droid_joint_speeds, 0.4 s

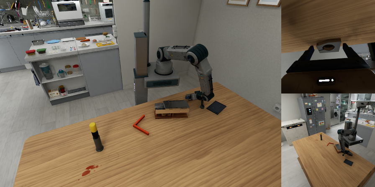R joints 78 66 25 112 -2 51 31, 285 -180 25, -7 77 -63, -100 -9 1, 99. Torso joints 573. Base. Camera -274 -1138 811, 9 80 -59, 99 -12 -2

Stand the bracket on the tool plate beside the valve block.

[-0.01, 0.00, -0.01, 0.01, 0.00, -0.02, 0.01, 0.46, 0.000, 0.000, 0.000, 0.000]
